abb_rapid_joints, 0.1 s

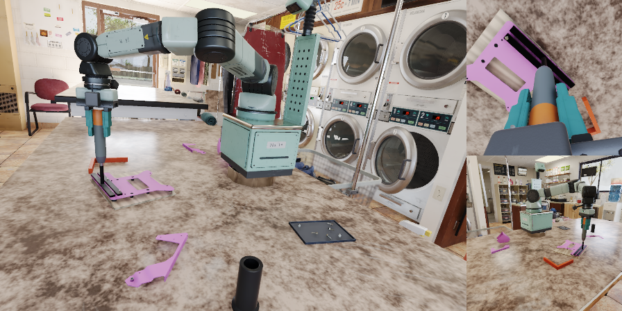R joints -46 76 -79 90 -104 -80 66, 537 20 188, 0 0 -100, 96 -29 -1, 30. Camera 500 835 371, -42 -86 -28, -91 41 10
MoveAbsJ [-46.2,75.7,-78.8,90.1,-104.5,-79.5,65.8], vmax, fine, tool0;
g_MoveTo 30.1;

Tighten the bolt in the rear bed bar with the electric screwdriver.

MoveAbsJ [-46.2,75.9,-78.5,90.2,-104.2,-79.5,65.8], vmax, fine, tool0;
g_MoveTo 0.0;
